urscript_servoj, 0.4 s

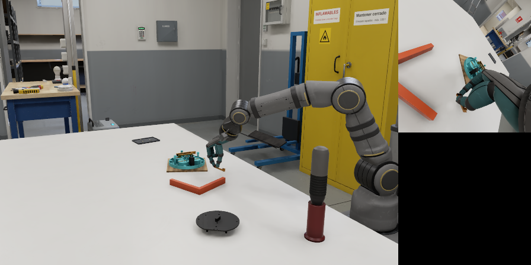R joints 12 19 -32 92 -12 42 35, 425 -343 52, -5 2 -100, 36 -93 -4, 0, tips 13 32 103, 14 47 104, 6 37 55. Torso joints 310. Base. Camera 960 711 448, -40 -89 -23, -91 41 -1
servoj([0.2095, 0.3304, -0.5502, 1.6089, -0.2076, 0.7349, 0.6175])
rq_move(255)
set_thumb([0.013, 0.032, 0.103])
set_index([0.014, 0.047, 0.104])
set_middle([0.006, 0.037, 0.055])
set_torso([0.310])
set_base([0.000, 0.000, 0.0000])

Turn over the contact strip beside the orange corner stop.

servoj([0.6370, 0.1733, -0.3033, 1.8377, 0.7034, 0.4911, -0.0659])
set_thumb([0.013, 0.034, 0.102])
set_index([0.014, 0.045, 0.103])
